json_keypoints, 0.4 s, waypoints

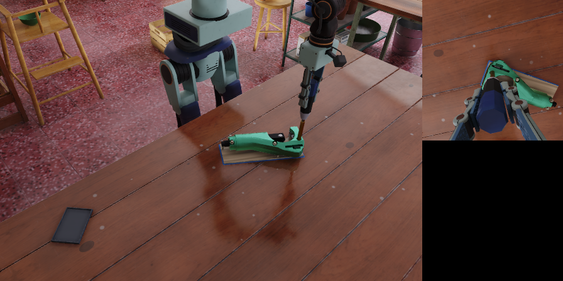R 556 -63 231, 0 -1 -100, 3 -100 1, 31. Base. Camera 1040 -878 880, -55 49 -68, 66 75 0
{"arm": {"points": [555.9, -62.5, 350.7, 555.4, -37.6, 230.5, 556.7, -88.8, 230.8]}, "base": [0.0, 0.0, 0.000]}

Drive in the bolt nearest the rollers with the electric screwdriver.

{"arm": {"points": [555.0, -63.4, 346.5, 555.0, -53.5, 226.5, 555.5, -73.9, 226.6]}, "base": [0.0, -0.1, 0.000]}
